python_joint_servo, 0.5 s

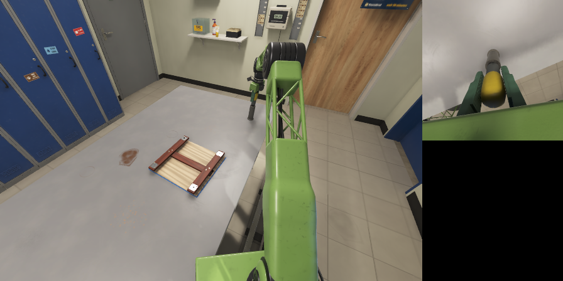R joints 12 56 60 3 63 -56, 1076 -208 154, 3 4 -100, 68 -73 -1, 34. Torso joints 580. Base. Head -5 42. Camera 24 187 748, 74 -7 -67, -9 -100 0
arm.servo_j([0.213, 0.972, 1.043, 0.047, 1.102, -0.985])
arm.gripper.move(0.034)
torso.move(0.580)
base.move(0.000, 0.000, 0.000)
head.move(-0.089, 0.733)

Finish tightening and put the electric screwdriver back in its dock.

arm.servo_j([0.212, 0.972, 1.031, 0.036, 1.120, -0.979])
arm.gripper.move(0.052)
head.move(-0.086, 0.734)
